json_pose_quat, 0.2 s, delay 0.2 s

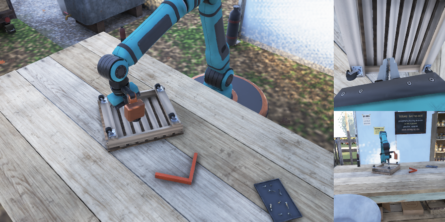R 763 63 99, -14 12 -98, -97 16 16, 6. Base. Camera 1261 757 889, -52 -52 -68, -69 72 -1
{"arm": {"position": [0.763, 0.063, 0.099], "rotation": [0.014, 0.640, -0.763, -0.091], "gripper": 0.006}, "base": [0.000, 0.000, 0.000]}

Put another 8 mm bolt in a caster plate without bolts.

{"arm": {"position": [0.785, -0.041, 0.109], "rotation": [0.046, 0.572, -0.819, -0.017], "gripper": 0.004}}
